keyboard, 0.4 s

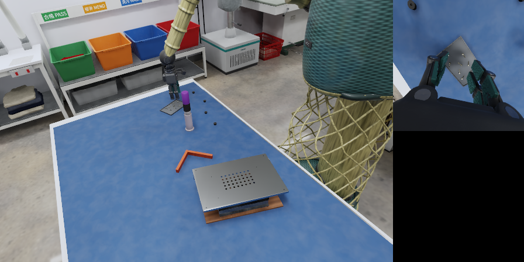R -195 744 1328, 4 100 5, -5 5 -100, 54. Base. Camera 831, -6 61 79, 100 9 0

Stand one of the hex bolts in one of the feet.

> d22 f7 w7 i1 q36 l6 x27
